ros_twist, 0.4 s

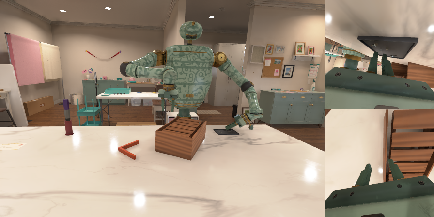R 399 -201 187, 0 0 -100, 34 94 0, 48. L 299 249 28, -32 -72 -61, 92 -40 0, 12. Base. Camera 1358 -336 417, -97 11 -23, 10 99 2

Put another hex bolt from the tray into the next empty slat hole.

right_twist: {linear: {x: 0.000, y: 0.000, z: 0.000}, angular: {x: 0.00, y: 0.00, z: 0.00}}
right_gripper: {position: 0.048}
left_twist: {linear: {x: -0.001, y: 0.000, z: -0.022}, angular: {x: 0.00, y: 0.00, z: 0.00}}
left_gripper: {position: 0.012}
cmd_vel: {linear: {x: 0.000, y: 0.000}, angular: {z: 0.000}}
